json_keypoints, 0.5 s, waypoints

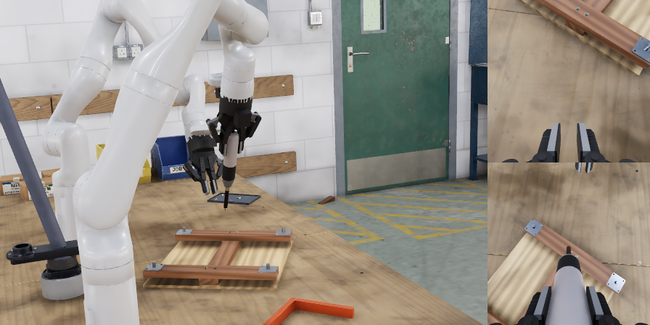R 420 37 281, 0 42 -91, 100 7 3, 32. L 442 334 113, 0 -54 -84, -99 -10 6, 15. Camera -75 -1509 584, 31 93 -21, 94 -33 -5
{"right": {"points": [420.3, -14.2, 389.6, 394.6, 34.6, 280.0, 446.1, 38.4, 281.8]}, "left": {"points": [441.9, 398.6, 213.7, 425.0, 332.4, 113.6, 459.9, 336.0, 111.4]}}

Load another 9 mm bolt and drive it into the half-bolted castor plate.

{"right": {"points": [435.4, -138.6, 404.0, 425.9, -129.5, 284.3, 445.4, -124.9, 284.8]}, "left": {"points": [547.5, 499.2, 210.0, 532.8, 473.9, 92.6, 559.1, 488.5, 90.1]}}
